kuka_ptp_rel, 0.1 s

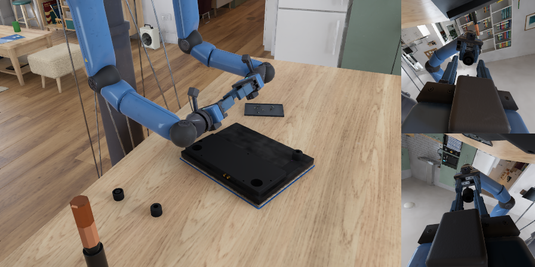R joints 2 -3 83 89 -92 50, 401 -5 138, 0 100 0, -87 0 -50, 28. L joints 9 -3 85 86 -99 51, 400 44 139, -1 -100 -3, 87 -2 50, 46. Torso joints 691. Base. Camera 923 -855 638, -51 69 -52, 82 58 -4

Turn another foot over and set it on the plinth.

R: PTP_REL {A1 0.90, A2 0.62, A3 0.42, A4 -2.18, A5 -0.55, A6 0.32}
R: GRIP(0.3)
L: PTP_REL {A1 0.01, A2 0.82, A3 1.18, A4 -3.73, A5 -1.21, A6 1.51}
